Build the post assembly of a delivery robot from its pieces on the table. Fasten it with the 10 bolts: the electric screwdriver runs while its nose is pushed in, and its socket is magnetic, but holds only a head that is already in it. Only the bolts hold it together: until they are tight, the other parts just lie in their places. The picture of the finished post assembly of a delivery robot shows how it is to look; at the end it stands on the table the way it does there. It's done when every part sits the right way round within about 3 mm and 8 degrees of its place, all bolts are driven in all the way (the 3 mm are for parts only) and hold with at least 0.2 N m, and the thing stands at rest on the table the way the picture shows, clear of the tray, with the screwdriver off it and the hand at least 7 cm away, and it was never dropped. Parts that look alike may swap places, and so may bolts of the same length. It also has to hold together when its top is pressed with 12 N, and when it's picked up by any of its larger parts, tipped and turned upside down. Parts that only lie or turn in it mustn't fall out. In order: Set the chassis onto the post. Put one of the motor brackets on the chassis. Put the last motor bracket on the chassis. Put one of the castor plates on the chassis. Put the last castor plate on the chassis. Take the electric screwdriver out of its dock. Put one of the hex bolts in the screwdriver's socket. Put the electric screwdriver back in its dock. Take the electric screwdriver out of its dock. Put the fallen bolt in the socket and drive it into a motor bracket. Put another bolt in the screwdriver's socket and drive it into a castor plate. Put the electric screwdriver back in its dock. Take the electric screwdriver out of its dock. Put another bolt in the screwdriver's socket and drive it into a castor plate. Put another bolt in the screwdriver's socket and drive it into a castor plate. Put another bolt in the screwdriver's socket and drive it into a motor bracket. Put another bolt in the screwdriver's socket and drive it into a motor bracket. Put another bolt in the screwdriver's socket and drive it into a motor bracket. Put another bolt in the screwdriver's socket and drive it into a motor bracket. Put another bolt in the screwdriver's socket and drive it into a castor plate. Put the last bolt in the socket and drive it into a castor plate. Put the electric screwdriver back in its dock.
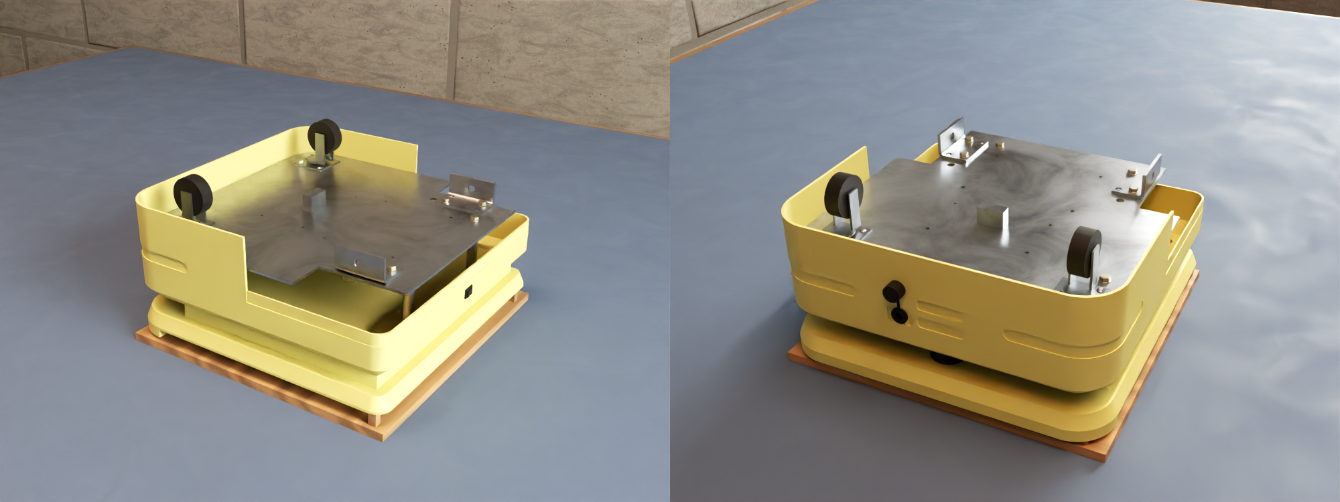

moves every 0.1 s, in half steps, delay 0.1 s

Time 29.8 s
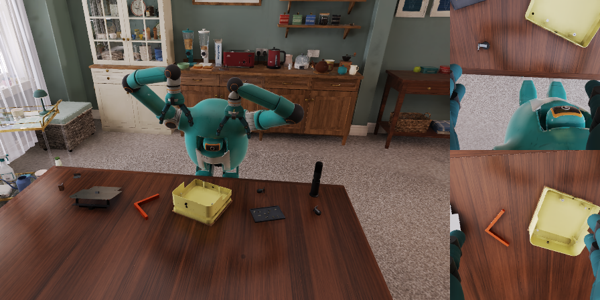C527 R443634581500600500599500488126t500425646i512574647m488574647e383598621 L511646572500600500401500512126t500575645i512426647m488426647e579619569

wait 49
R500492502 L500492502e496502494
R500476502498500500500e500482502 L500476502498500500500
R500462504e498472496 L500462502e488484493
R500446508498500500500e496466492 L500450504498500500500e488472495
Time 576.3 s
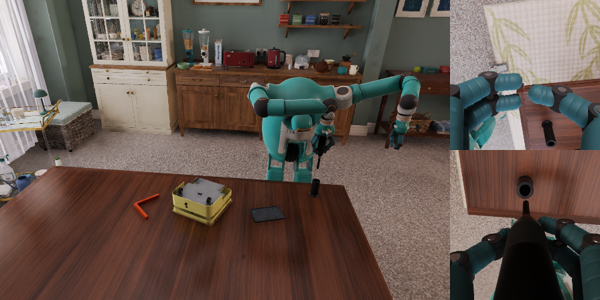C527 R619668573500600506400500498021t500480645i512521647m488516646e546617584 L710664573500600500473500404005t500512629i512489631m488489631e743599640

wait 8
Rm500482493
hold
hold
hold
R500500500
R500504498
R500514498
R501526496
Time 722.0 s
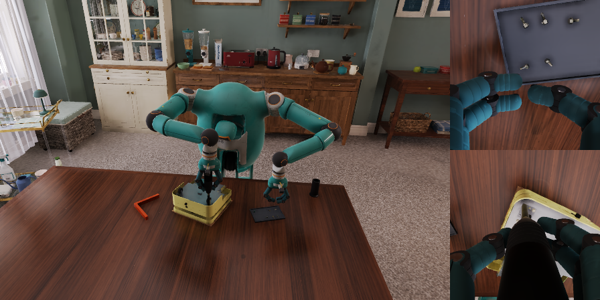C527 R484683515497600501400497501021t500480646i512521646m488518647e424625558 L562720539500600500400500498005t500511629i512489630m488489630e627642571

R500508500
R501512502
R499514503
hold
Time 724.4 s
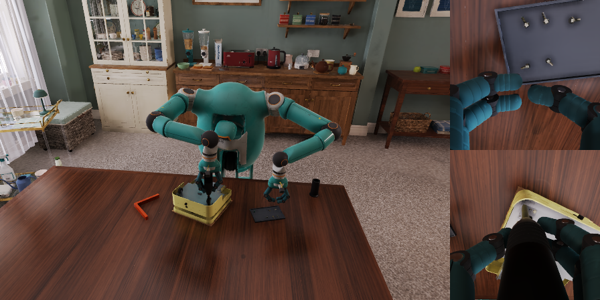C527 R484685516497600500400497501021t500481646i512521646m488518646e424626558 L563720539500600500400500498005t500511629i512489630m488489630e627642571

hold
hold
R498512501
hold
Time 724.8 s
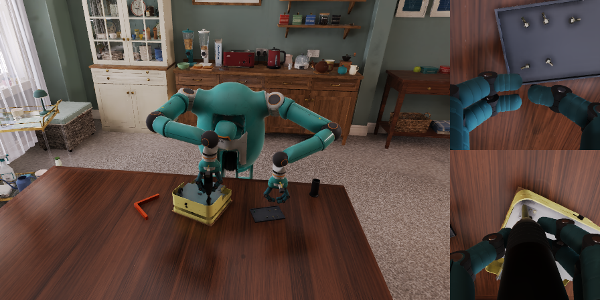C527 R484685516497600500400497501021t500481646i512521646m488518646e424626558 L563720539500600500400500498005t500511629i512489630m488489630e627642571

hold
hold
hold
R499512503
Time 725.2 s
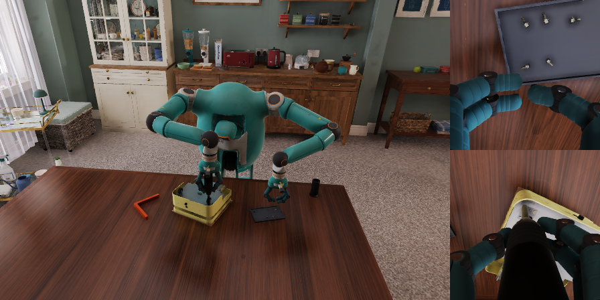C527 R484685516497600500400497501021t500481646i512521646m488518647e424626558 L563720539500600500400500498005t500511629i512489630m488489630e627642571

hold
hold
hold
hold
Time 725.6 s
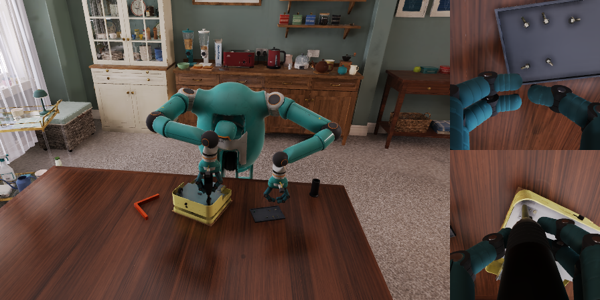C527 R484685516497600500400497501021t500481646i512521646m488518646e424626558 L563720539500600500400500498005t500511629i512489630m488489630e627642571

hold
hold
hold
hold
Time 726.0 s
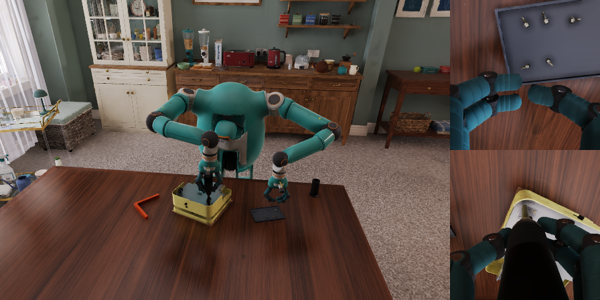C527 R484685516497600500400497501021t500481646i512521646m488518646e424626558 L563720539500600500400500498005t500511629i512489630m488489630e627642571

hold
hold
hold
hold
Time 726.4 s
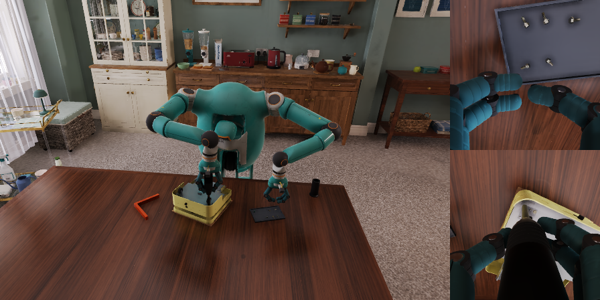C527 R484685516497600500400497501021t500481646i512521646m488518646e424626558 L563720539500600500400500498005t500511629i512489630m488489630e627642571

hold
hold
hold
hold
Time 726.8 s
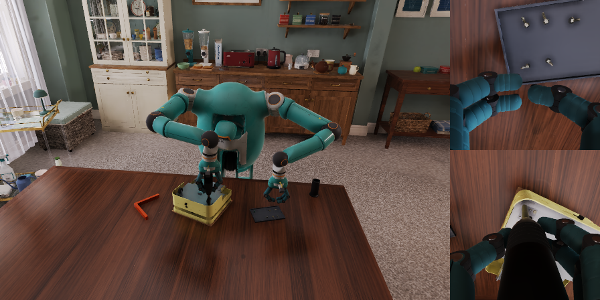C527 R484685516497600500400497501021t500481646i512521646m488518646e424626558 L563720539500600500400500498005t500511629i512489630m488489630e627642571

hold
hold
hold
hold
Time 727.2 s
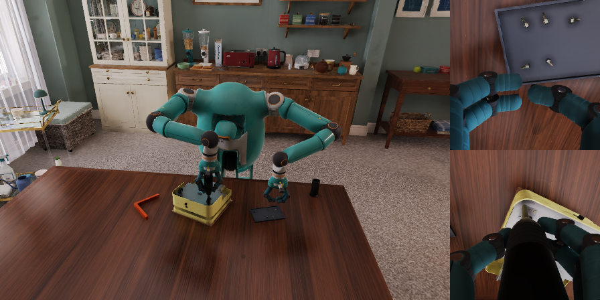C527 R484685516497600500400497501021t500481646i512521646m488518646e424626558 L563720539500600500400500498005t500511629i512489630m488489630e627642571

hold
hold
hold
hold
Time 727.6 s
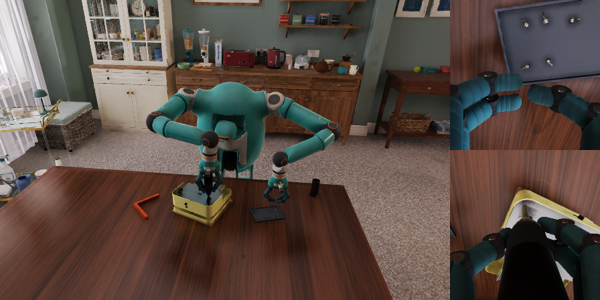C527 R484685516497600500400497501021t500481646i512521646m488518646e424626558 L563720539500600500400500498005t500511629i512489630m488489630e627642571

hold
hold
hold
hold
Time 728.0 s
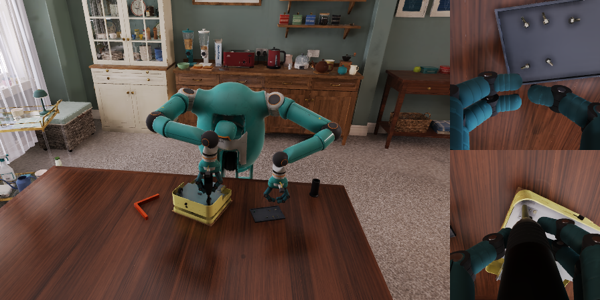C527 R484685516497600500400497501021t500481646i512521646m488518646e424626558 L563720539500600500400500498005t500511629i512489630m488489630e627642571

hold
hold
hold
hold
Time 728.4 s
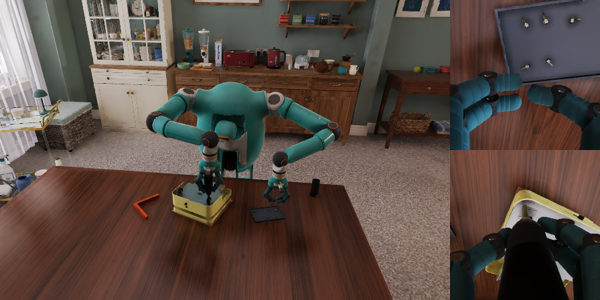C527 R484685516497600500400497501021t500481646i512521646m488518646e424626558 L563720539500600500400500498005t500511629i512489630m488489630e627642571

hold
hold
hold
R498510501
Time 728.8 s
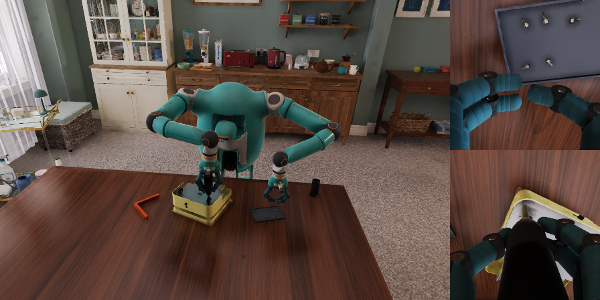C527 R484685516497600500400497501021t500481646i512521646m488518646e424626558 L563720539500600500400500498005t500511629i512489630m488489630e627642571

R498508501
R498502501
R498496501
R498492501
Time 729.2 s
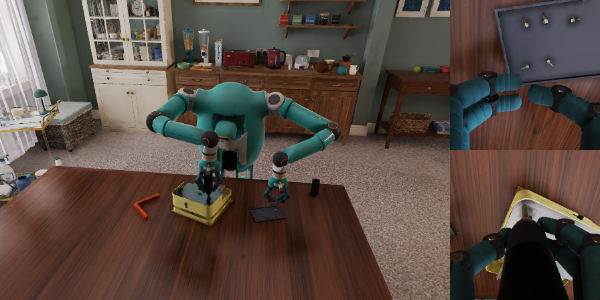C527 R484685516497600500400497501021t500480646i512521646m488518647e424626558 L563720539500600500400500498005t500511629i512489630m488489630e627642571

R500486500500500500500
R500466500
R500448500
R501454502
